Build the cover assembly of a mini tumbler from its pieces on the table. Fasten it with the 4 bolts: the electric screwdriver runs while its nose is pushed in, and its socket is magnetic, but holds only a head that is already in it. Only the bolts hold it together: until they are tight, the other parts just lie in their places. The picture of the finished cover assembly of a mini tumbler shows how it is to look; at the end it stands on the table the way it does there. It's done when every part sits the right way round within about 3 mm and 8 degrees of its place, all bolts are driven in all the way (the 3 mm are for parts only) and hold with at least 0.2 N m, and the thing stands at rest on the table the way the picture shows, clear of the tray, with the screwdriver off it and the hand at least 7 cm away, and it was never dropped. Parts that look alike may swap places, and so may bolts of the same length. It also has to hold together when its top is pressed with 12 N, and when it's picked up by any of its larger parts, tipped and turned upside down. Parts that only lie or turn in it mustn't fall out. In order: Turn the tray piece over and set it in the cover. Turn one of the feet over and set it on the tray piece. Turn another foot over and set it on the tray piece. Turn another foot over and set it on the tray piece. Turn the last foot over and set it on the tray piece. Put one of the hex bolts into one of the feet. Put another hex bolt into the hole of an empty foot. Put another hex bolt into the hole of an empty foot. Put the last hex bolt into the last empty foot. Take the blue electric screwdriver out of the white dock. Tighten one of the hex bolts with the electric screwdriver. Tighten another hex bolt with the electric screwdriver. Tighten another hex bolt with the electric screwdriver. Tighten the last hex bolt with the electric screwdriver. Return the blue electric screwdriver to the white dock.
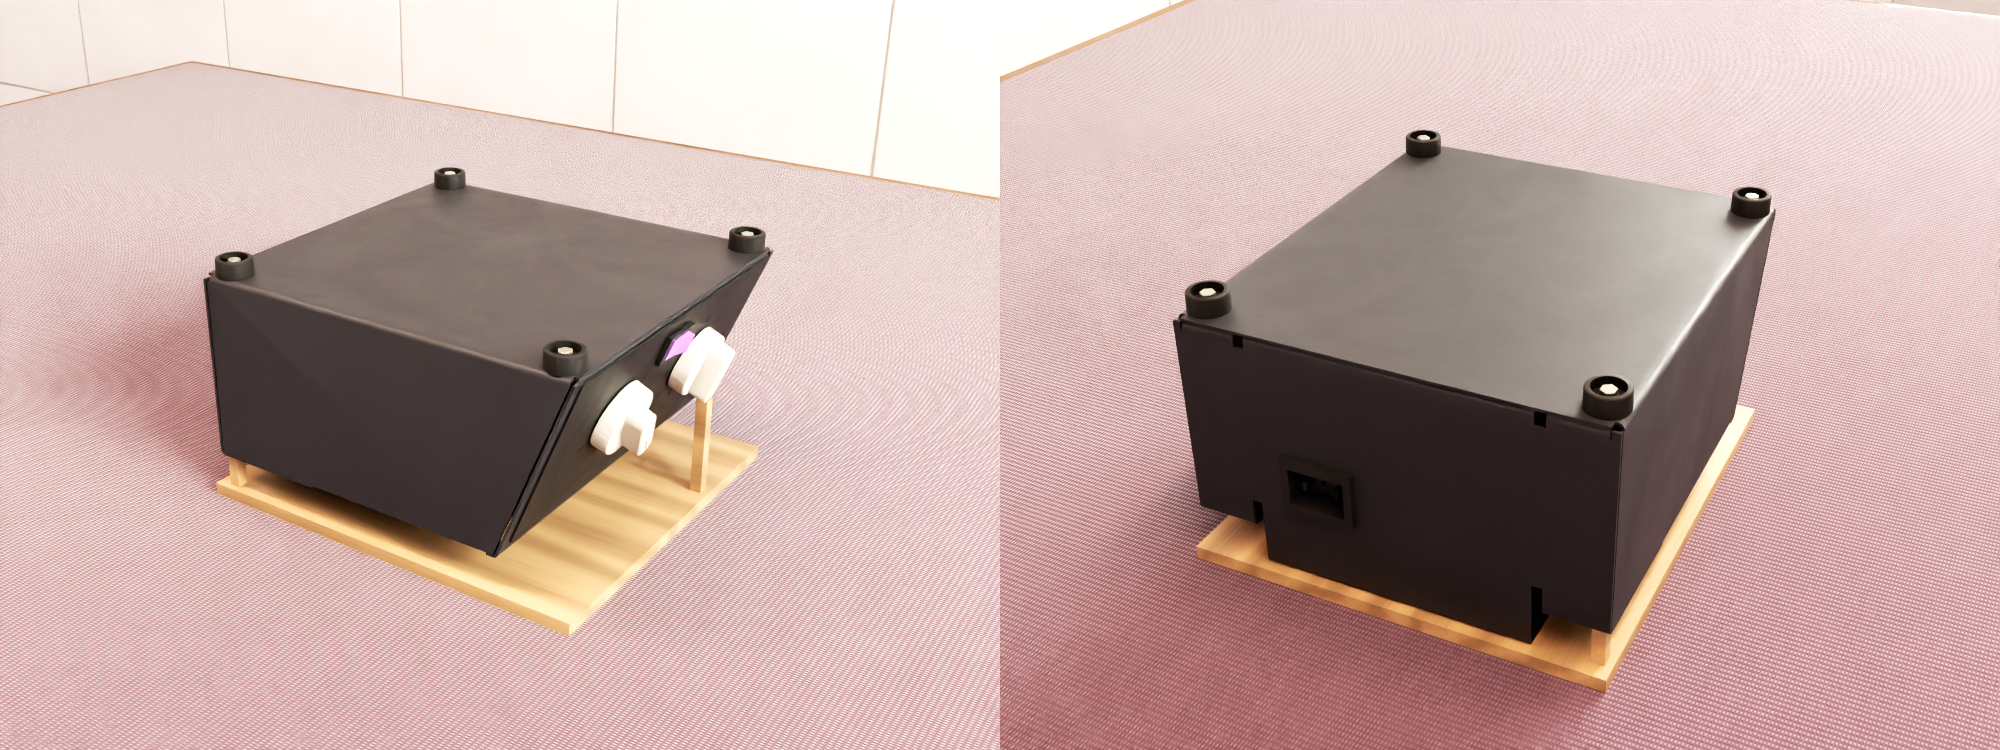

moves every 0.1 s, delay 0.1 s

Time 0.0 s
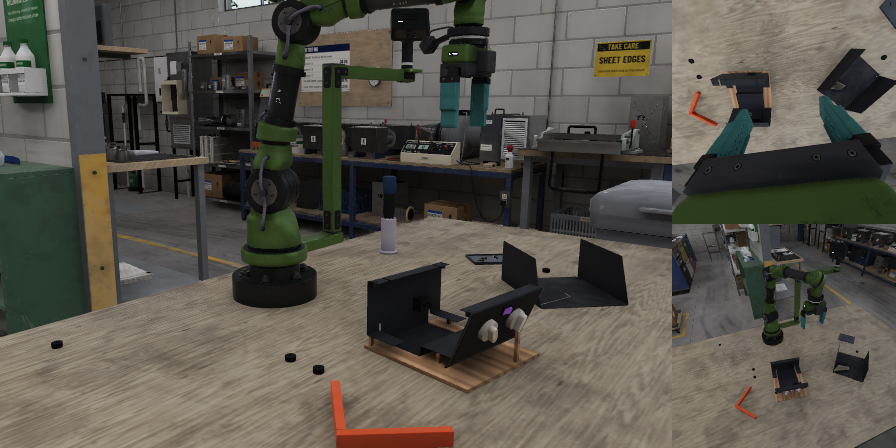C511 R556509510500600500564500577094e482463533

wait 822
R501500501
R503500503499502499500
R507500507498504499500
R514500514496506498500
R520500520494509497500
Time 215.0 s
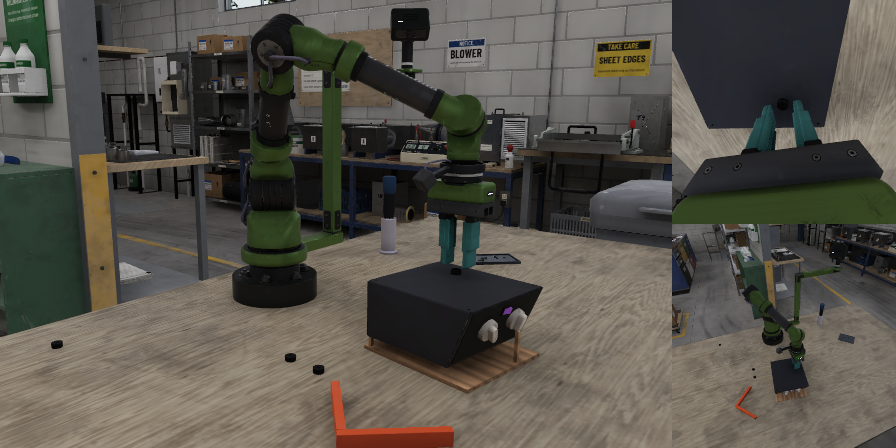C511 R549563479500600500423500564027e478476493

R500502500
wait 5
R500500500500500500497
hold
hold
hold
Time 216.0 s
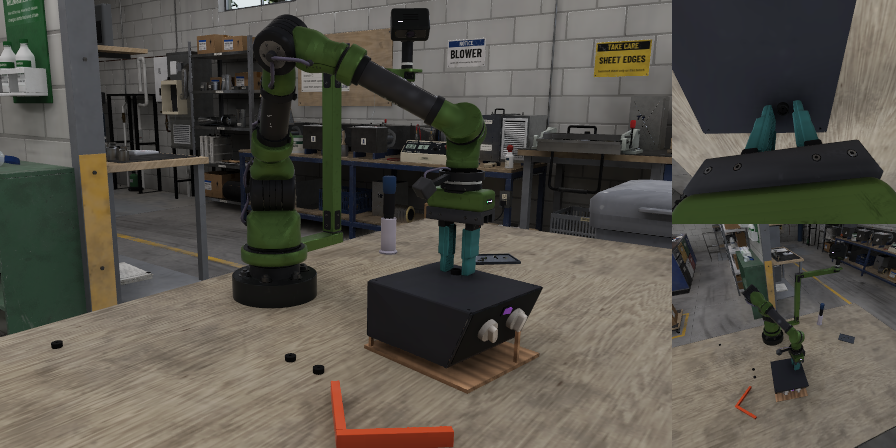C511 R549565479500600500423500564027e479476493

hold
R500500500500500500497
hold
R500500500500500500497
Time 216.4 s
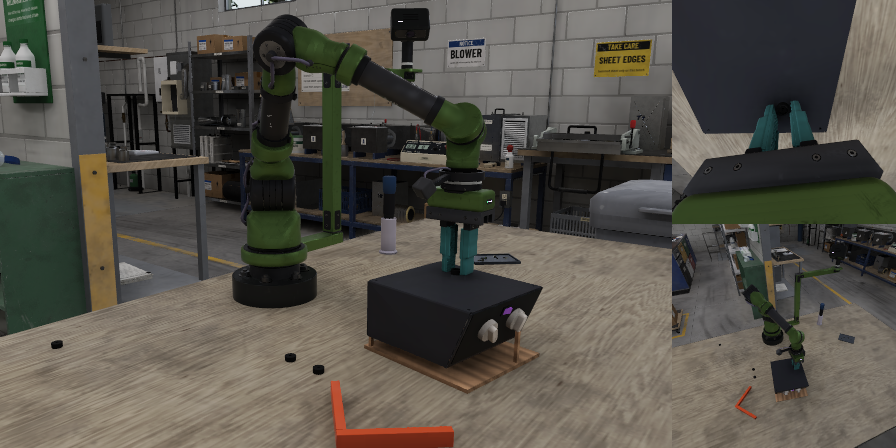C511 R549565479500600500423500564021e479476493

hold
R500500500500500500497
hold
R500500500500500500497
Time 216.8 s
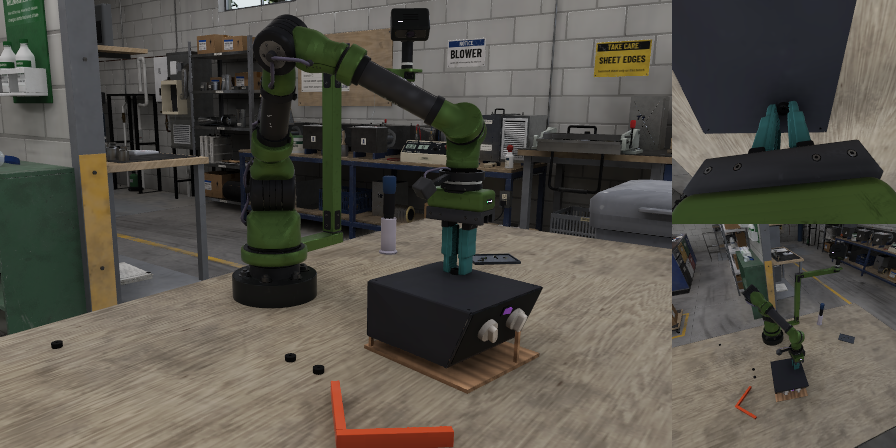C511 R549565479500600500423500564016e479476493

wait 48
R500494501
R500485504
R500478512
R501476521
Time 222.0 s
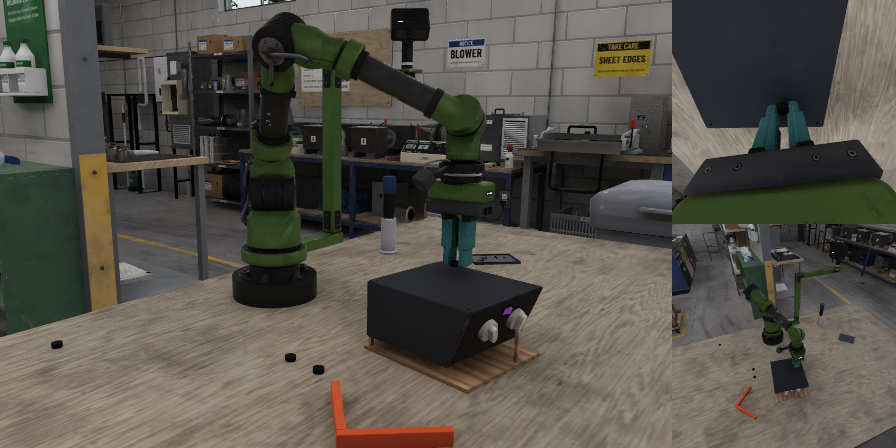C511 R549561480500600500423500564016e478475494

R500484528
R499498530
R499511527
R499519523
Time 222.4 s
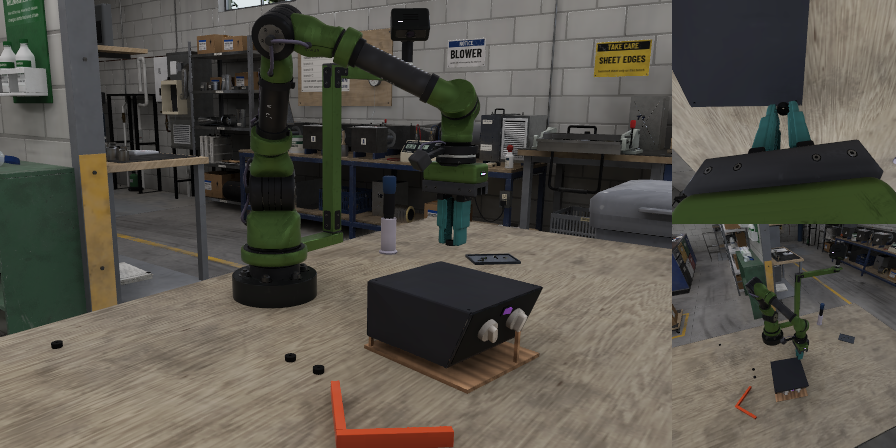C511 R549556492500600499423500564016e477470502

R498516515
R499507507
R500501501
hold
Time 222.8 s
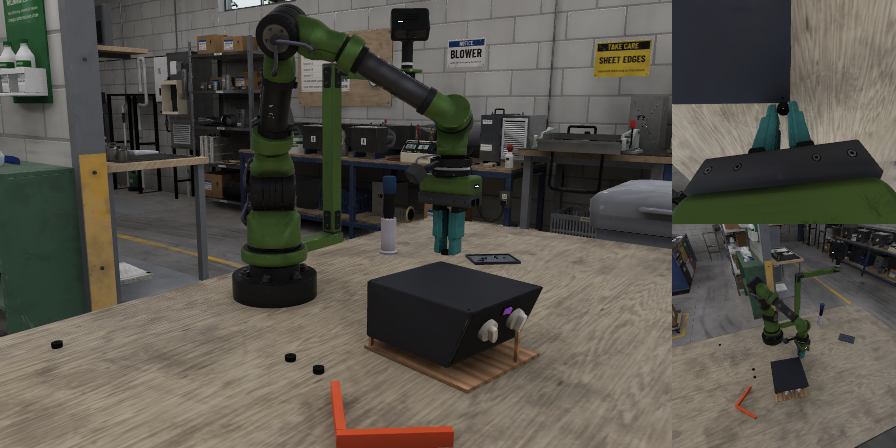C511 R548562497500600499423500564016e479470503

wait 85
R498503498
R496507496501500499500
R495508495e498500500
R497505497
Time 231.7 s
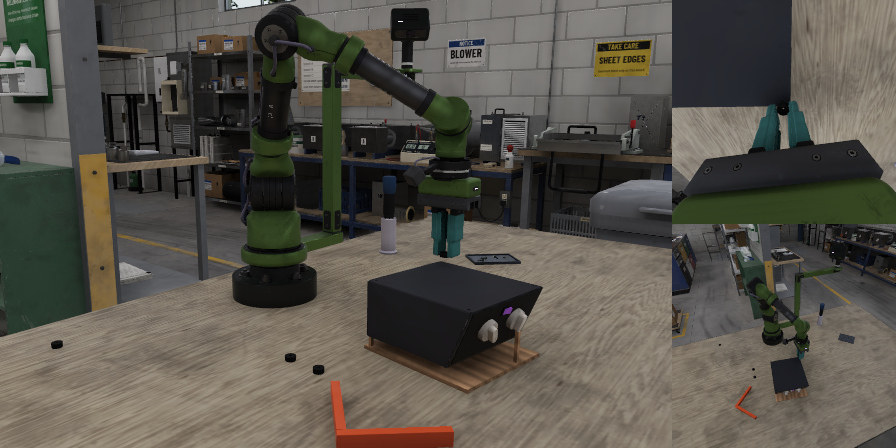C511 R547563496500600500423500564016e478470502

hold
hold
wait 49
R500500500500500500510
hold
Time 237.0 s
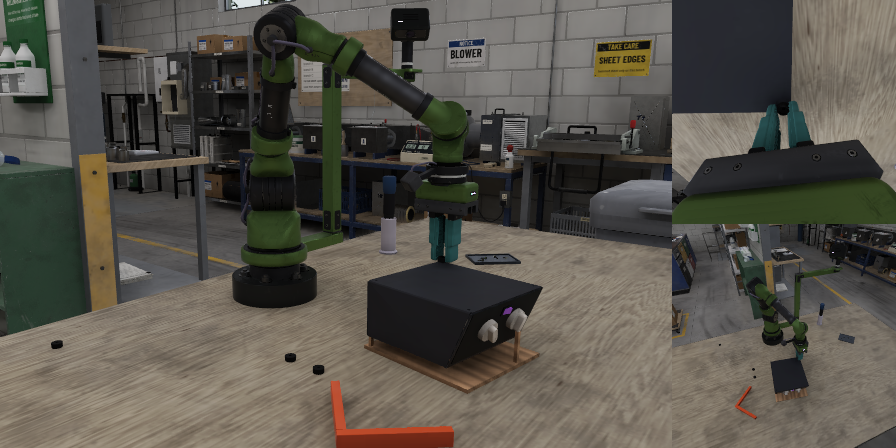C511 R547564495501600500423500564016e478470502

hold
hold
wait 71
R500495500
R500485500
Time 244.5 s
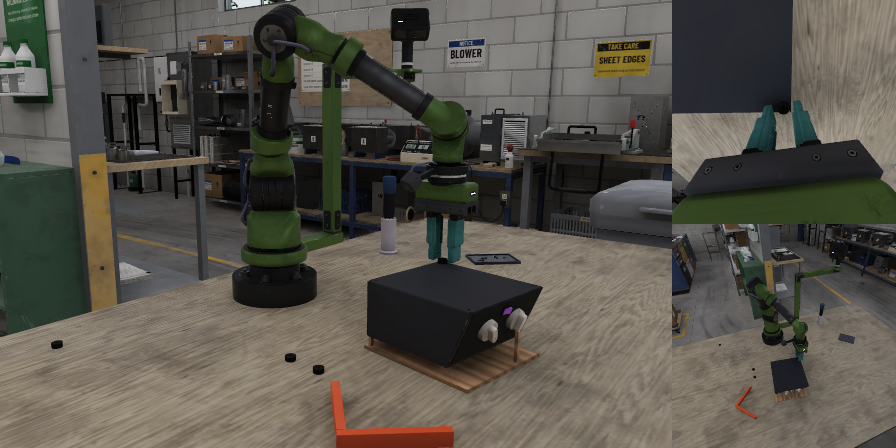C511 R547564495501600500423500564026e478470502

R499479498500504501505
R496480496501510502500
R494485494502514503500
R493489493503517504500
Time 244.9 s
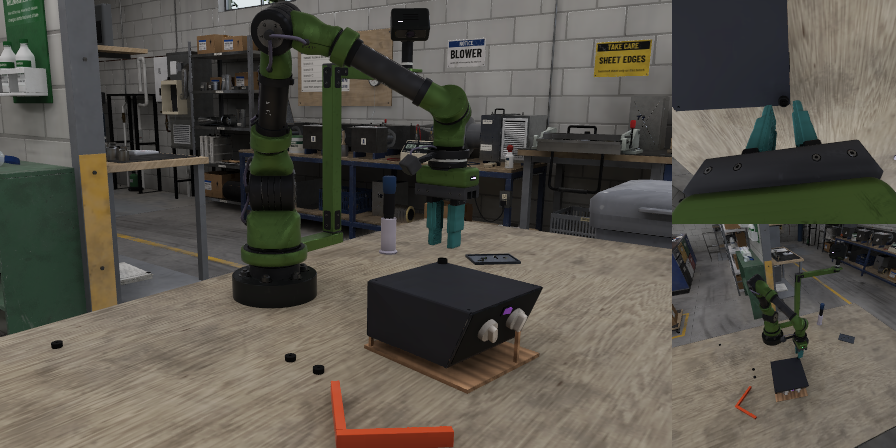C511 R546557494499600501428499569026e476468507

R493490493503518504497
R493491493502518504500
R493491493502518505500
R493491493502518505500
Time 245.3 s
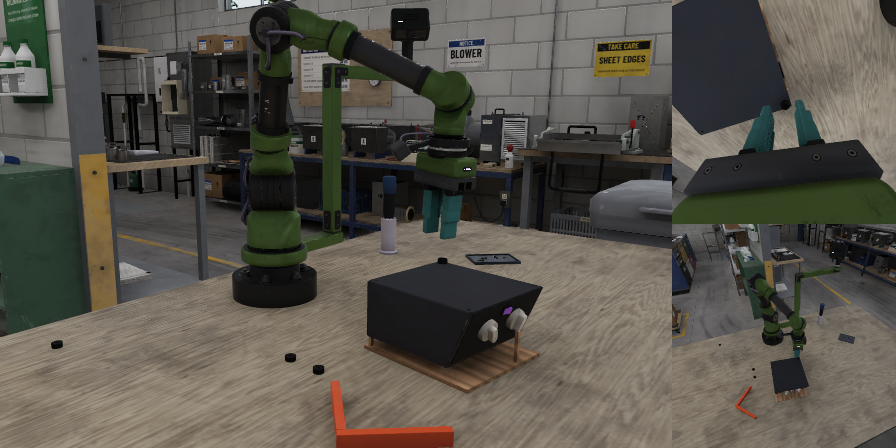C511 R543552491495600506448492585031e476467508

R493491493502518505500
R493492493502518505500
R493492493502518505500
R493492493501518505500
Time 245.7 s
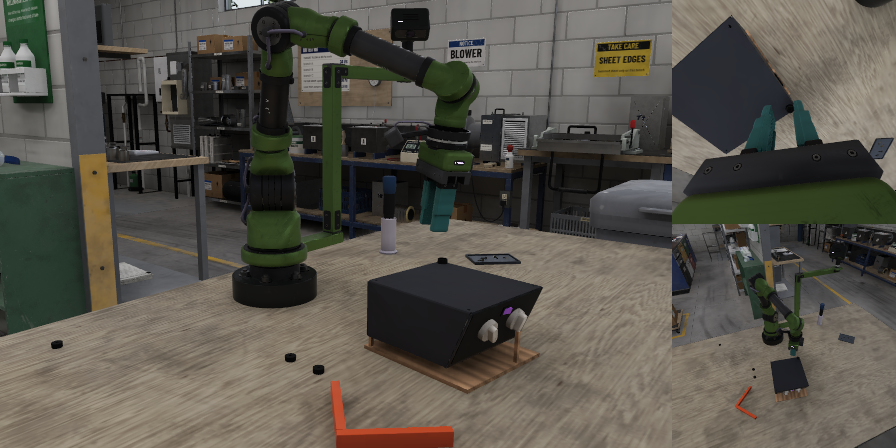C511 R540548488489599511474487596028e477467508

R493493493501518506500
R492494493501518506500
R492494493501517506500
R492493493500517507500
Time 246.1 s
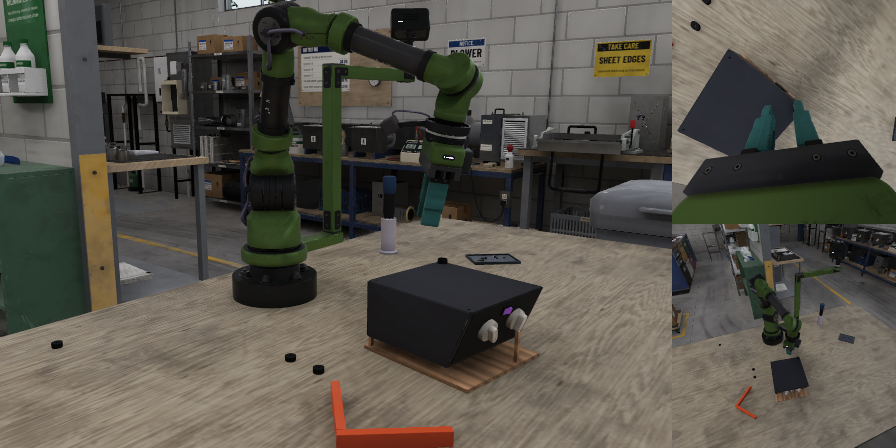C511 R537545485485598516502484599028e477468508

R492494493500518507500e501503494
R493494494500518507500
R493494494500517507500
R492495494500517507500
